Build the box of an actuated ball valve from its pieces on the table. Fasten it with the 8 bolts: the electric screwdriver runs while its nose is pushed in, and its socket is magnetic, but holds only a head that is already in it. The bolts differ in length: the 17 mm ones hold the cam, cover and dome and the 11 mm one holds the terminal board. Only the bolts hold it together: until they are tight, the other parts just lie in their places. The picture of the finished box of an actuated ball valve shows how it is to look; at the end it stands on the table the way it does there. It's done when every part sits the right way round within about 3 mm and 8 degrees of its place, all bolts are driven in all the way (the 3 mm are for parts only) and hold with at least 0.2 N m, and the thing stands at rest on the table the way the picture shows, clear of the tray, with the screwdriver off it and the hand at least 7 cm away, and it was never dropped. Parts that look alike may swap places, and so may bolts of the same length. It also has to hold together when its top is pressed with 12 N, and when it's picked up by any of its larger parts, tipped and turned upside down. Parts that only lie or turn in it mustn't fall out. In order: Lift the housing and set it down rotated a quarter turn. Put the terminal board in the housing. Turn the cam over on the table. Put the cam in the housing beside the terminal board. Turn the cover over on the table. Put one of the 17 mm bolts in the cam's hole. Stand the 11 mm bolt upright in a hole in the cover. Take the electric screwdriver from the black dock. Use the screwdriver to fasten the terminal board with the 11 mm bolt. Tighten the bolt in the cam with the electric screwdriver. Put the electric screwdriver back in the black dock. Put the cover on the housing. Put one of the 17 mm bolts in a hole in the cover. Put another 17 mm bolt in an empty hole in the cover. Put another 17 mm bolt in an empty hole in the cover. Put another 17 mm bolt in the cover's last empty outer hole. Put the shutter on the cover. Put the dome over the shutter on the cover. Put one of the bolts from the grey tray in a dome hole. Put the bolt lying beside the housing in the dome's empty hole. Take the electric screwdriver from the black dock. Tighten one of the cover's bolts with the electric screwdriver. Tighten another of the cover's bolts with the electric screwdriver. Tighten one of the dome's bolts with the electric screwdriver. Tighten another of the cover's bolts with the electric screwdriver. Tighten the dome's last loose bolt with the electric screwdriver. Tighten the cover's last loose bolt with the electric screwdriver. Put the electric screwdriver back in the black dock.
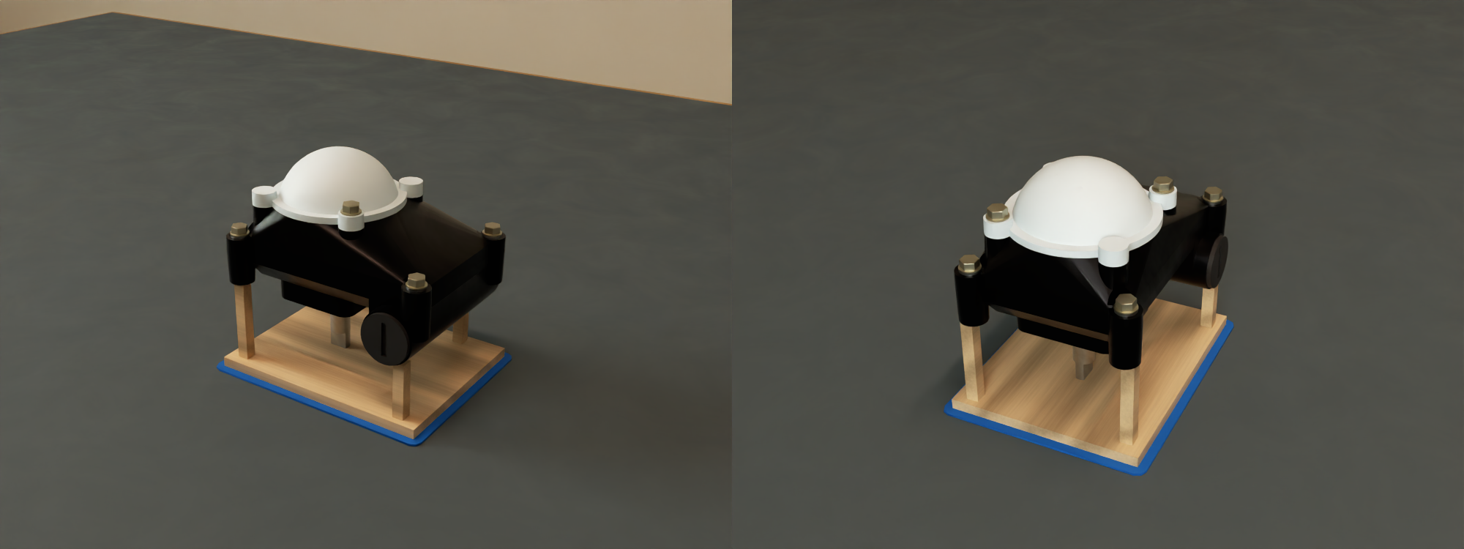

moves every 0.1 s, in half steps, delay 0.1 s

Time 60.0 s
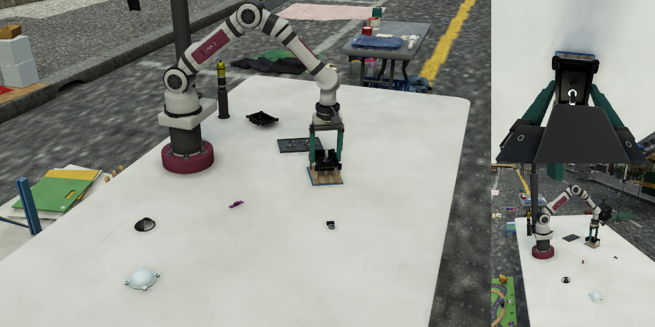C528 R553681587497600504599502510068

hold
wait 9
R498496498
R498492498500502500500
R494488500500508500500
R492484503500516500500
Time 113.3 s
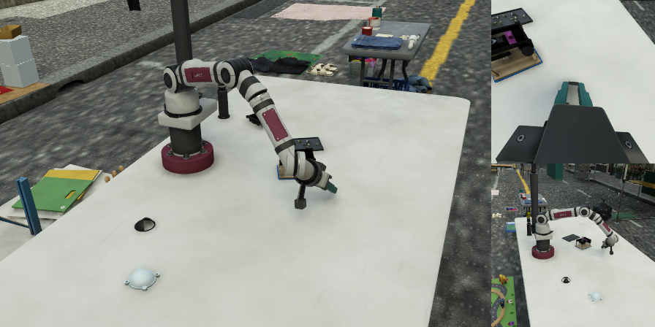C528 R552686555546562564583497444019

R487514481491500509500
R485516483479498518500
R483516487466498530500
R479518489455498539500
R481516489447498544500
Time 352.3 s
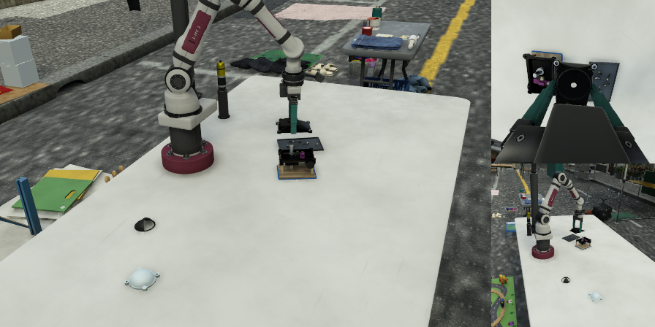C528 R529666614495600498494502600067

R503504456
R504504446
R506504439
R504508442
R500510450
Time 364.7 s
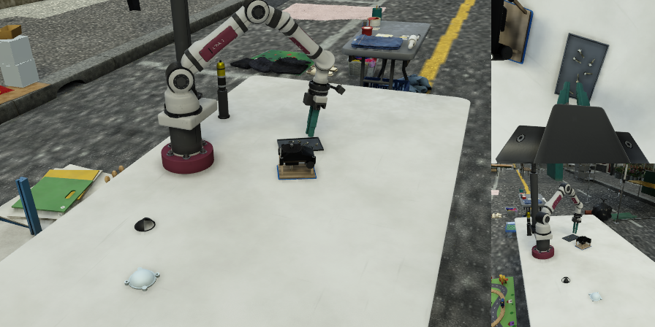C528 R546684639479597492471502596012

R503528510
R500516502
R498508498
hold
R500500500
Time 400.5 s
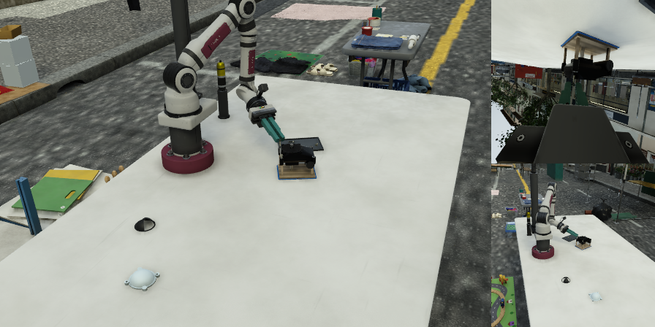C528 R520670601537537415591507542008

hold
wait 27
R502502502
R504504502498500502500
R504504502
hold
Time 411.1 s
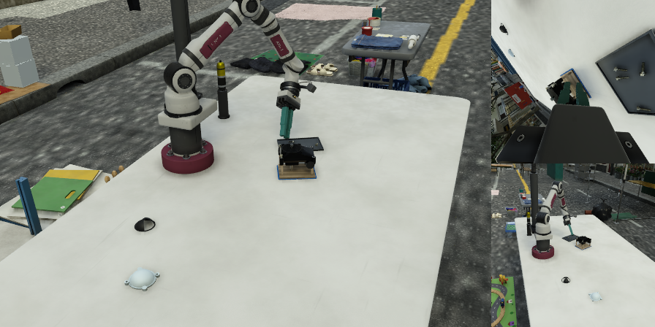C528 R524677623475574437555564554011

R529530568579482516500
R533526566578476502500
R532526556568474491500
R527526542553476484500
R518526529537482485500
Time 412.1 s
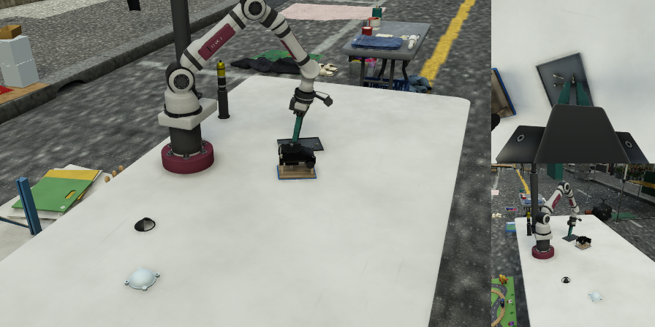C528 R534690644478598504526502597011

hold
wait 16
R500502500
R500504500
R500506500502498500500
R498508500
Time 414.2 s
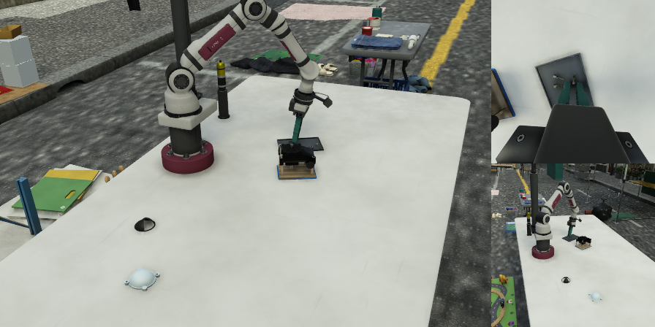C528 R534690644478598504526502597011

R498510500
R498512500
R498510502
R498506502
R500500500
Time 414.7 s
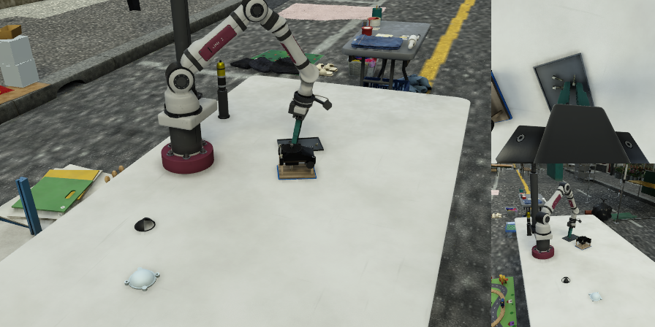C528 R534692644478598505525501597011

hold
hold
hold
hold
hold
R500500500500500500489
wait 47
R500494500
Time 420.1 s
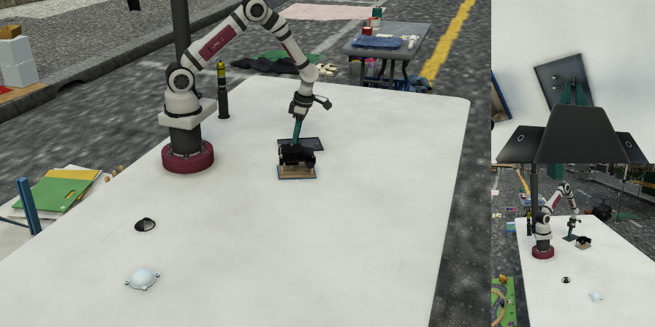C528 R534692644478597505525501597008

R502486498498502500500
R503476492494504502500
R505466482488508505500
R504456468477514510500
R505452452465520511500
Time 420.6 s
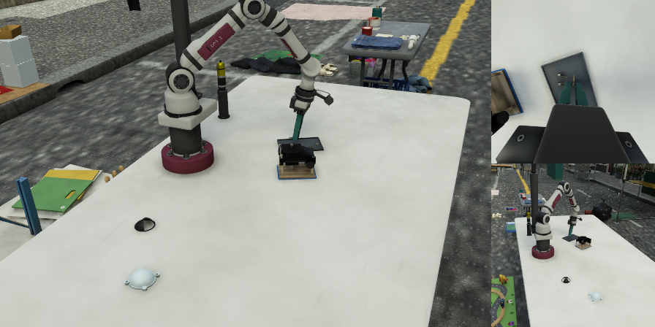C528 R534686641476597500530507595008

R503450436453526509500
R504450421442530504500
R510450413435530495500
R512450411431528487500
R512456415430526477500
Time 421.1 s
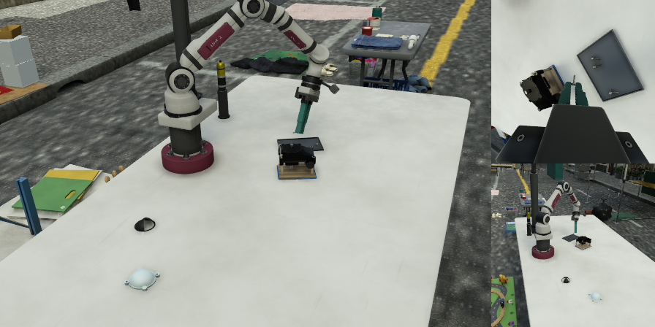C528 R536674622469588464551547572008

R512462417429524467500
R514470419435522456500
R517476423438518448500
R515482425444516442500
R513488427449514437500
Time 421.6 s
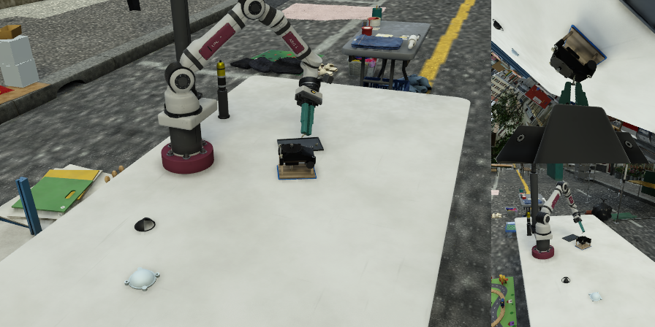C528 R540666601485564424581552527008

R511496435458510439500
R512502445466506442500
R511510457477504454500
R510518471486502467500
R505522486491500481500
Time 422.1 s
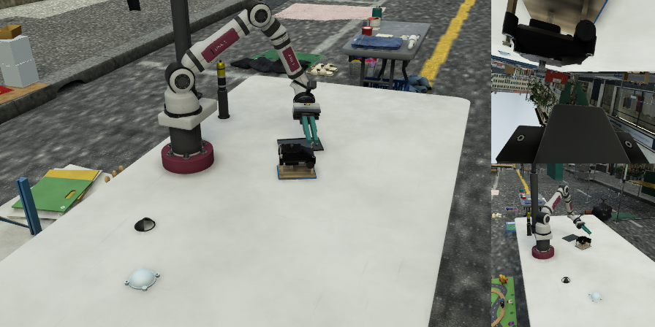C528 R543666586503540409599512509008

R502520494
R502516498500500498500
R502510500
hold
hold
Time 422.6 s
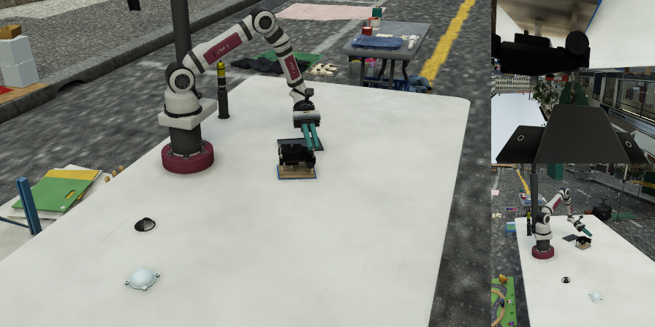C528 R544670585505537407599507509008

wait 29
R500502502500500502500
R502506502498500506500
R502506500499498508500
R502506500498498506500
R500504500500498504500
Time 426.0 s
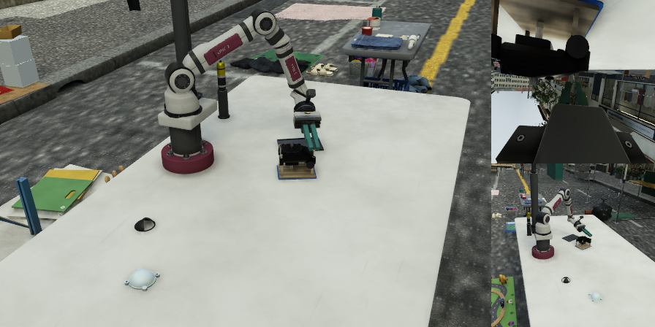C528 R544671585504537407599510509008

hold
hold
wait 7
R500500498
R500498498
hold
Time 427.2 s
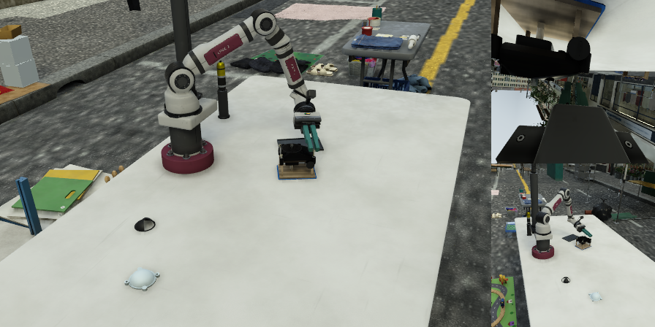C528 R544671585505537407599512510008

hold
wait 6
R502502500498500500500
R502502498494500500500
R500504498492500499500
R500506500
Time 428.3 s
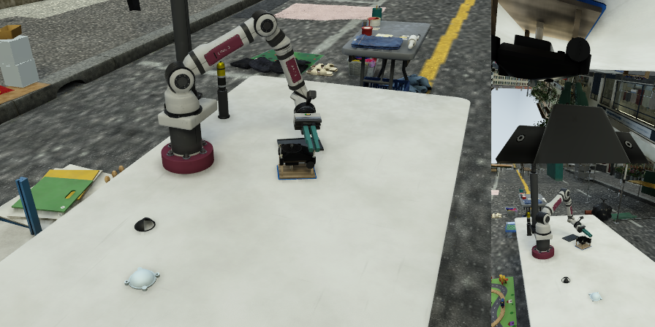C528 R544671584504535406599512509008

R500510500
R500500500
hold
hold
hold
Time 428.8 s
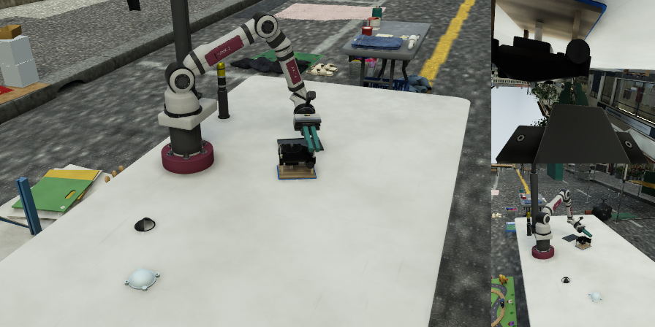C528 R544672584505533406599512509008

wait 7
R502498500
hold
R500498500
R498500500
hold
R500502500
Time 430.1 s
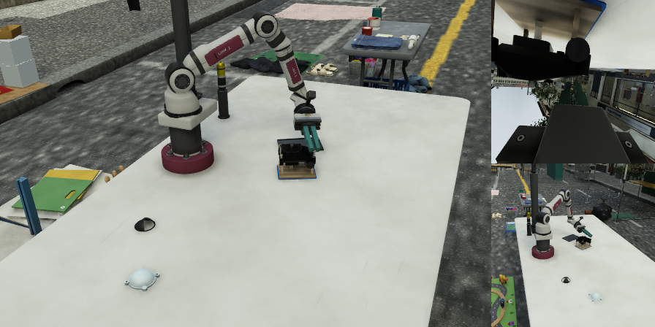C528 R544671584505533406599512509008

R500504500
R500508500
R500510500
R500500500
hold
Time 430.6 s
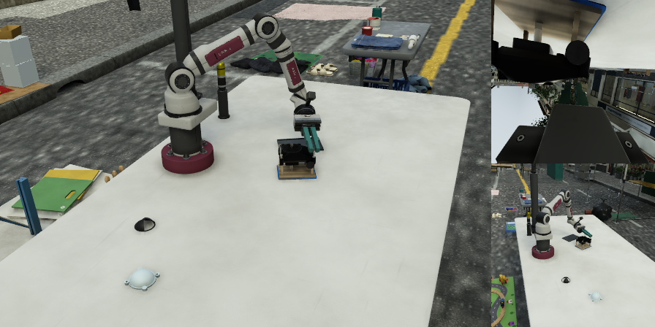C528 R544672584505532405599512509008

hold
hold
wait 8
R500502500
hold
R500502500
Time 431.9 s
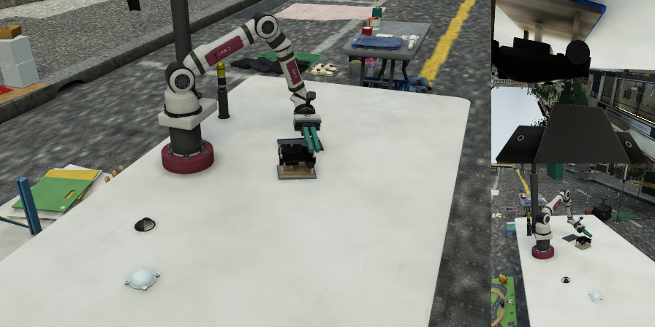C528 R544672584505533406599512509008

hold
hold
hold
hold
R500502498
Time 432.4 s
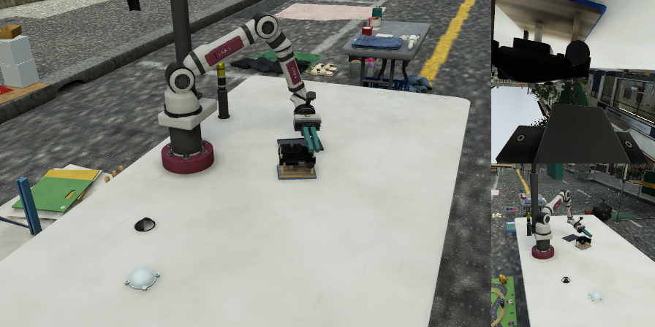C528 R544672584505533406599512509008

hold
R498502500
R498502502
hold
R502500500
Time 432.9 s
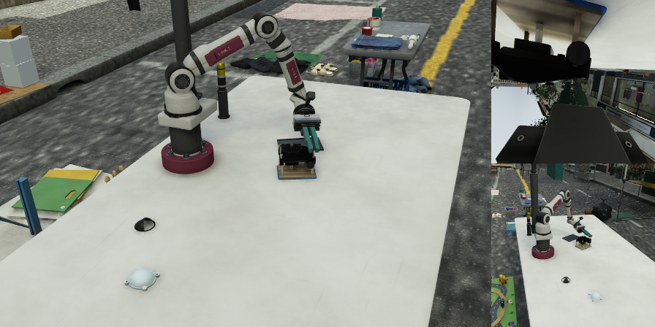C528 R544672585505533406599512509008

R502500498
R500502500
R500504500
hold
R500502500
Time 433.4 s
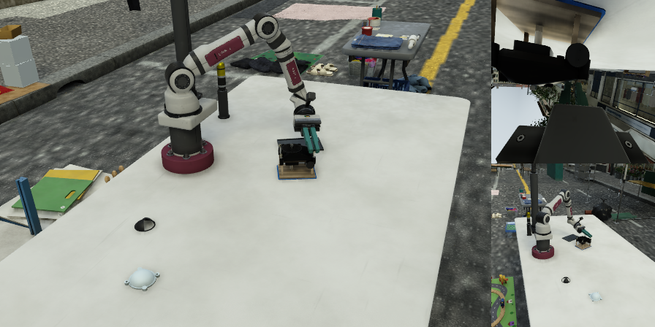C528 R544672584505533406599512509008

R500502500
R500504500
hold
R500502500
R500502500
R500504500
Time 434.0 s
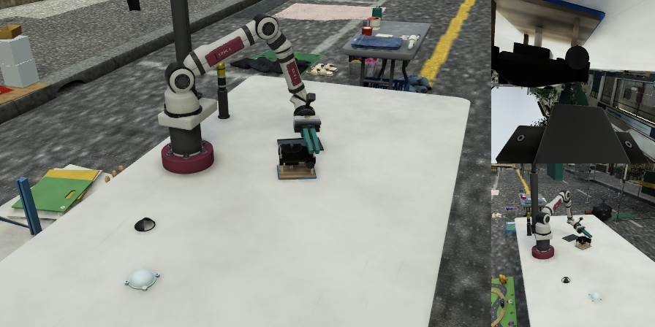C528 R544673584505533406599512509008

hold
R500502500
R500502500
R500504500
hold
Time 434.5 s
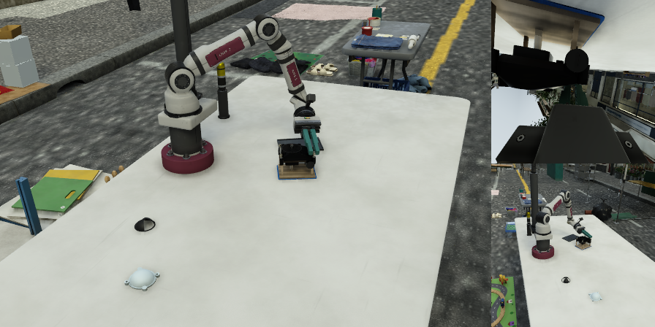C528 R544674584505533406599512509008

R500504500
hold
R500504500
hold
R500502500500502502500
hold
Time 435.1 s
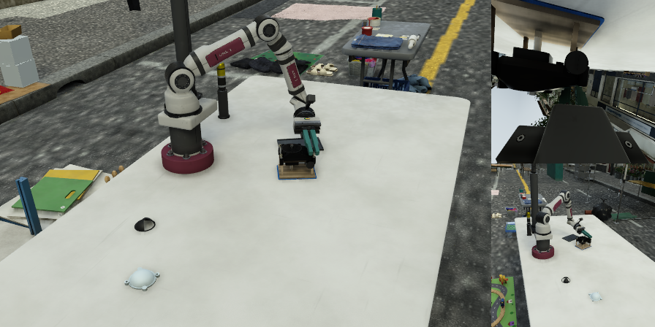C528 R544674584505532406599512509008

R500502498498500500500
hold
R502500498
hold
R500500500
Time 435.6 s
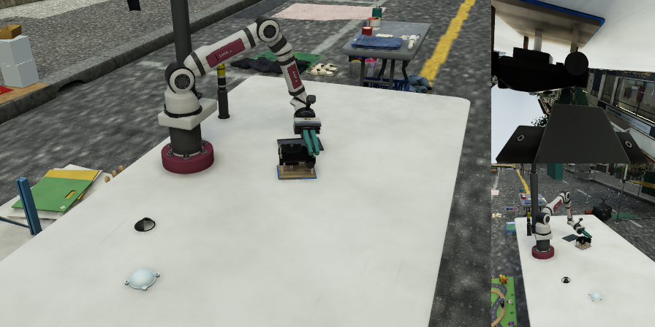C528 R544674584504531405599513508008

hold
hold
hold
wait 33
R500500500500500500515
R500500500500500500503
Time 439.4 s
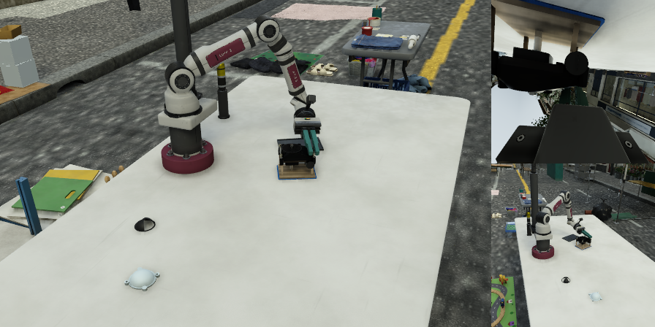C528 R544674584504531405599512508008

hold
R500498502
R498494504
R499488508
R499482512
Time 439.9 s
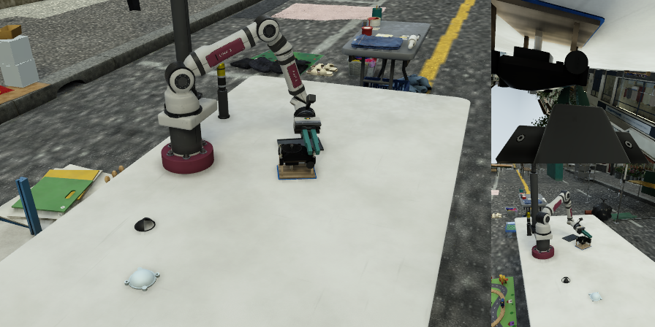C528 R544674585504531405599512508011

R495474520506504504500
R488470527515506509500
R480476535527510512500
R475484540537516513500
R471496548549522513500
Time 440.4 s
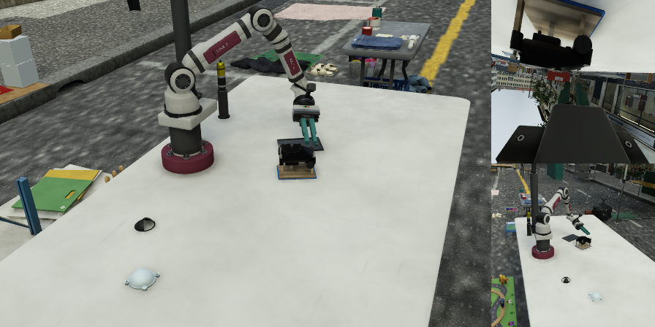C528 R542668591499542409598517506011

R470506556555526510500
R470512562559532506500
R473516566558536500500
R477520566558540492500
R481524568555542486500
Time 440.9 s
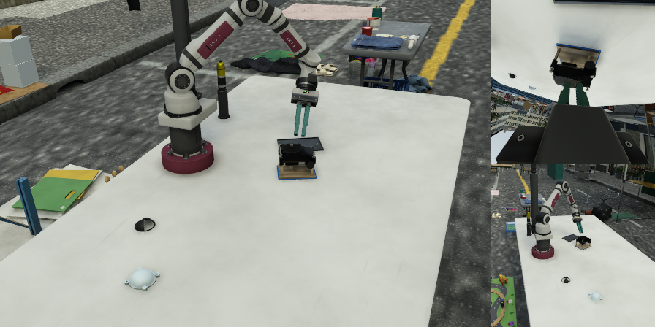C528 R534669606477578441597522492011

R483530567553544480500
R484534563548544477500
R484536559542542475500
R486536555536540473500
R489536549532536474500
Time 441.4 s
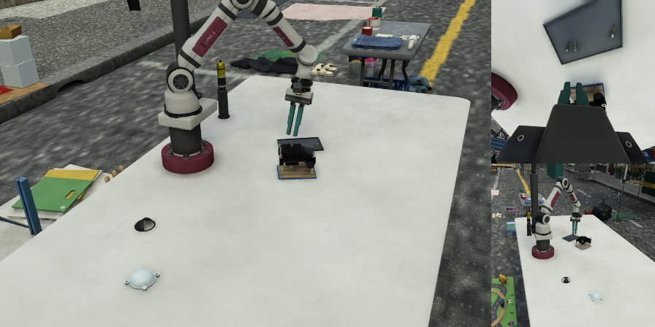C528 R530676623481597488593514465011

R493536545526530474500
R494536534518522477500
R496536526513518481500
R497532516509512487500
R499526508504506494500
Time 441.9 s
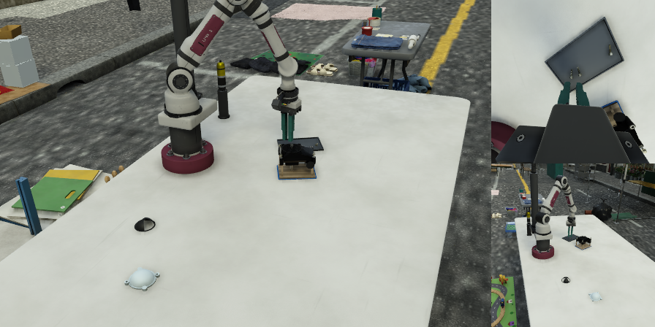C528 R529686634503599510583503445011

R500520502
R498514502
hold
hold
hold
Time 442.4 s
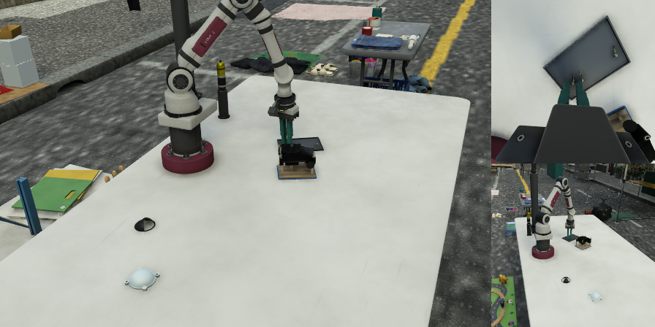C528 R528690635506599511582502443011

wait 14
R500502500502502500500
R498504498502504500500
R498506498500504500500
R498508500500504500500
R500508502
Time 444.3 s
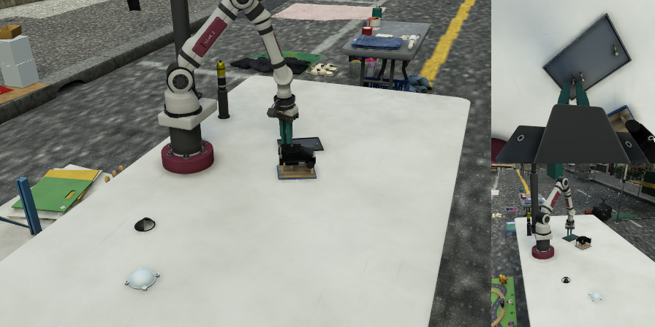C528 R528691635506599512580502441011

R500508502
R500508500
R500508498
R500506498
R500500500
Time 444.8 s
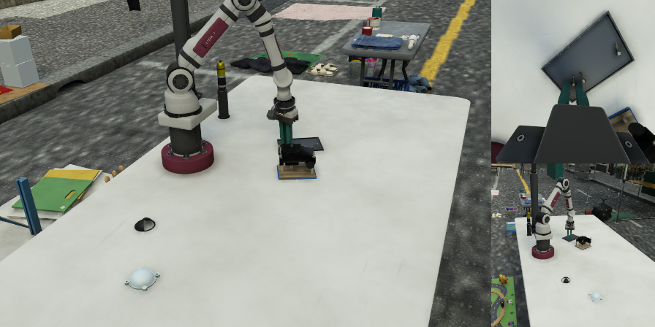C528 R528693635506599512580502440011

hold
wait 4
R500500500500500500489
hold
hold
hold
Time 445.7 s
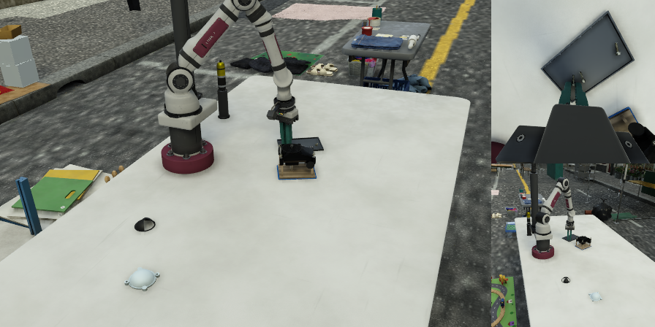C528 R528693635506599512580502440008

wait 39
R500498500
R500494500
R500488500
R500482498498496504500
R502476494497490510500
R503476486491486517500
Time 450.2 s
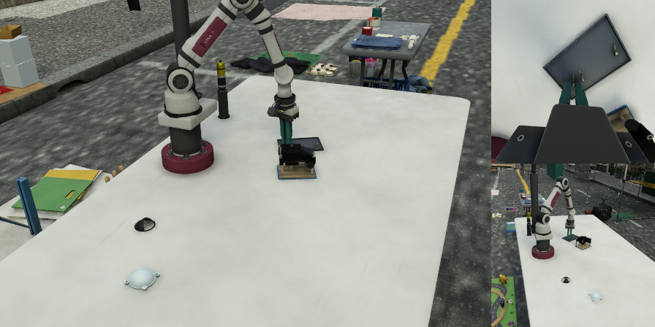C528 R528690634504599511581503442008

R507478479486480523500
R510480469480474527500
R511480461474470530500
R511478457468466528500
R513474455462462529500
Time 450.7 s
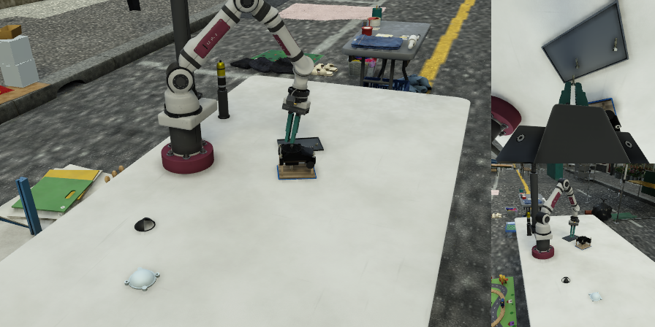C528 R530684627480598494590515459008

R517472453456462525500
R521470450447462522500
R527468450443464516500
R531466450439466510500
R533464450434472503500
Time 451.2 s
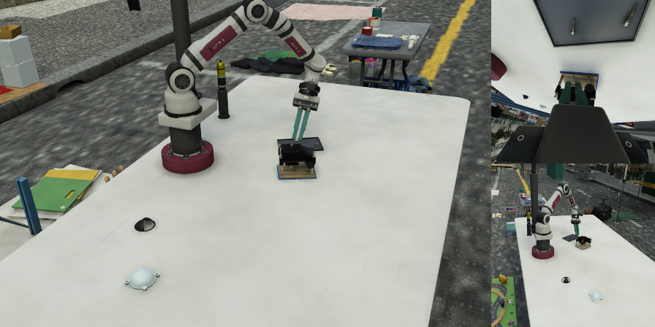C528 R535676614471579446596522481008

R533462454433478495500
R531462458435484487500
R527466462441490482500
R522482472453494481500
R515500483467496484500
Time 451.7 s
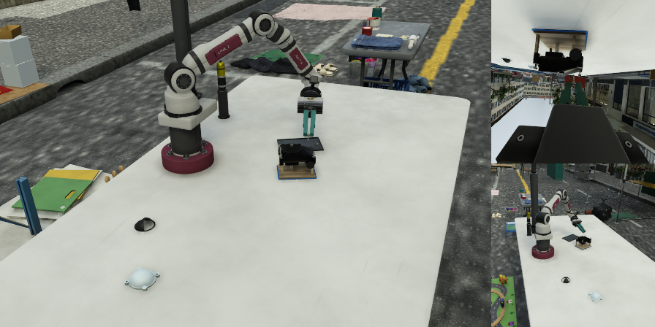C528 R542667603484543411599508486008

R507512491481496491500
R502516496492498497500
R502514500
R502510500
hold
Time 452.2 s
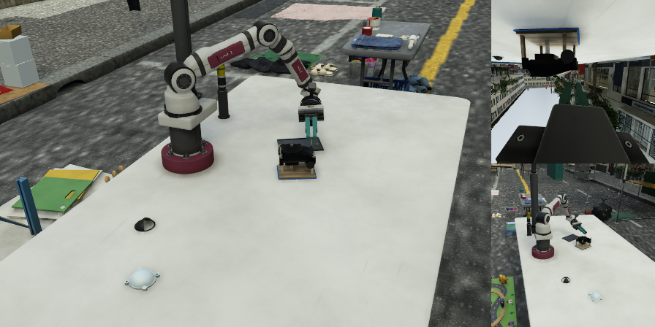C528 R544670601489528405599498488008

hold
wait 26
R500504500
R500506500500502498500
hold
R500502500
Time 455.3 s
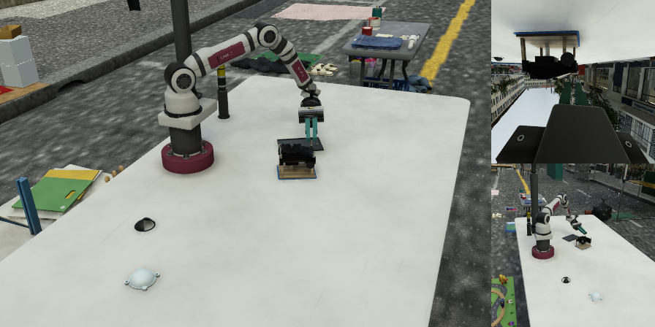C528 R544671601488529405599498487008

hold
hold
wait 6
R500500500502500500500
R500502500
R500506498502500500500
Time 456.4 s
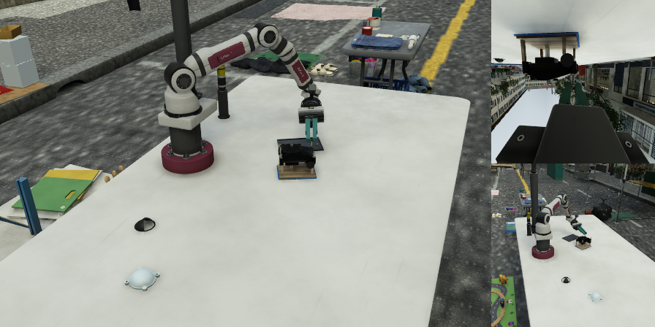C528 R544671601488530405599497487008

R500510498
R500510500
R500510500
hold
hold
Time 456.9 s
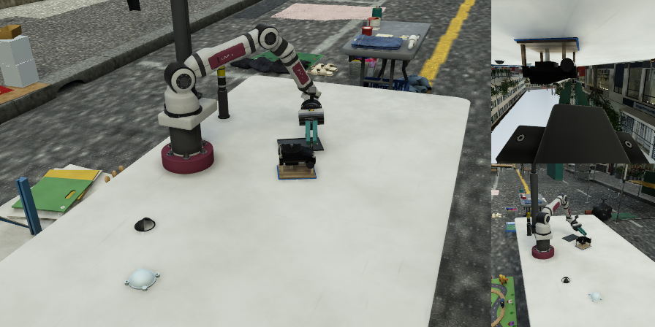C528 R544673600488530405599497487008

hold
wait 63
R500500500500500500515
R500500500500500500503
R500500502
R498498504
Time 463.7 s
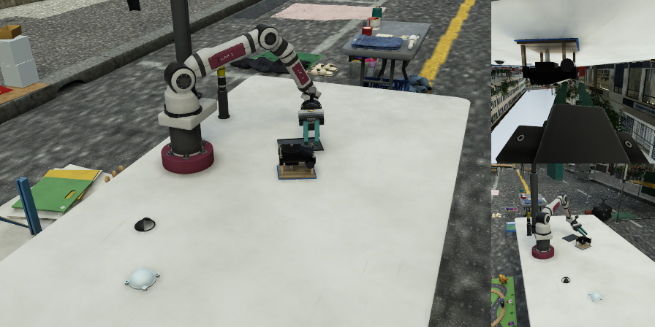C528 R544673600488530405599497487021

R499494508
R501486512
R497478510502502498511
R486470503504506498500
R471466490508512495500
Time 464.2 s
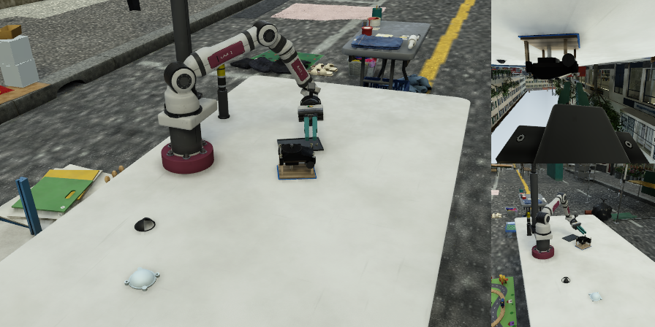C528 R543670603488531406599497486011

R452464475512518493500
R433468461515526489500
R416476450519534485500
R406482444521542482500
R404486443521548480500
